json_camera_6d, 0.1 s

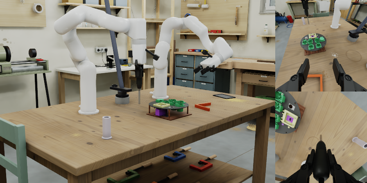R 9 -100 1747, 1 99 17, -29 16 -94, 31. L 406 -135 2140, -78 51 -35, -49 -16 86, 60. Camera 498, 0 -98 -18
{"right": {"position": [0.009, -0.100, 1.747], "rotation": [0.958, 0.039, -0.284, -0.286, 0.165, -0.944], "gripper": 0.031}, "left": {"position": [0.406, -0.135, 2.140], "rotation": [-0.381, -0.845, -0.376, -0.492, -0.160, 0.856], "gripper": 0.060}}

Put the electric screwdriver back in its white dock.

{"right": {"position": [-0.013, -0.095, 1.711], "rotation": [0.948, 0.053, -0.315, -0.319, 0.160, -0.934], "gripper": 0.000}, "left": {"position": [0.406, -0.135, 2.140], "rotation": [-0.381, -0.845, -0.376, -0.491, -0.160, 0.856], "gripper": 0.060}}
